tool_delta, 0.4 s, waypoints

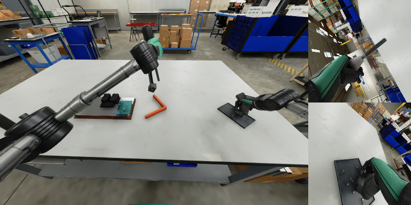R 445 430 366, 1 100 1, 29 -2 96, 3, tips 17 34 106, 18 60 108, 7 43 74, -10 40 66, -21 39 59. L -43 162 489, -55 25 80, -82 3 -57, 0, tips 16 -62 116, 22 -47 118, 5 -32 116, -10 -38 75, -23 -36 72. Base. Head 2 29. Camera 429, 0 69 72, 100 1 0

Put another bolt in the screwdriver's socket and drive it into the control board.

R500499500500500500499t500500500i500500500m500500500r500500500l500500500 L515483406487504485501t509488493i497511494m500501499r500498491l501497487 B500500500
